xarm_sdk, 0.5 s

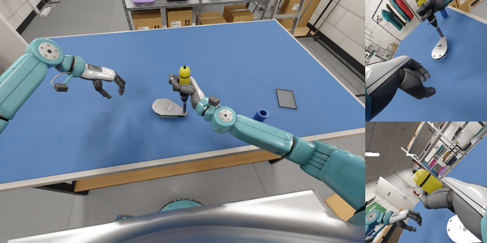R 526 -4 951, 24 96 10, 97 -25 1, 0, tips 36 65 102, 20 36 70, 5 36 69. L 591 201 863, 0 -1 -100, -35 94 -1, 30, tips 15 -25 125, 21 -69 125, 4 -70 125. Base. Head -8 58. Camera 156 -9 1296, 52 -7 -85, -14 -99 0
right.set_servo_cartesian([525.8, -4.2, 950.6, 4.9, -84.4, -109.1])
right.set_gripper_position(0)
right.move_thumb(35.6, 65.3, 101.8)
right.move_index(19.8, 36.4, 70.1)
right.move_middle(5.4, 35.8, 68.8)
left.set_servo_cartesian([590.6, 201.4, 863.2, -179.5, -0.1, -159.5])
left.set_gripper_position(263)
left.move_thumb(15.0, -24.7, 124.5)
left.move_index(20.9, -69.1, 125.1)
left.move_middle(3.7, -69.7, 125.3)
base.move(0.0, 0.0, 0.0)
head.move(-8.1, 58.1)

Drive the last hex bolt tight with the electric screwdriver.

right.set_servo_cartesian([525.2, -4.9, 945.7, 3.9, -84.2, -108.1])
right.move_thumb(33.6, 70.4, 98.7)
right.move_index(21.8, 46.4, 54.2)
right.move_middle(5.9, 45.7, 56.6)
left.set_servo_cartesian([590.8, 201.1, 863.0, -179.6, -0.1, -159.5])
left.set_gripper_position(265)
left.move_thumb(15.1, -24.5, 124.5)
base.move(0.2, 0.0, 0.0)
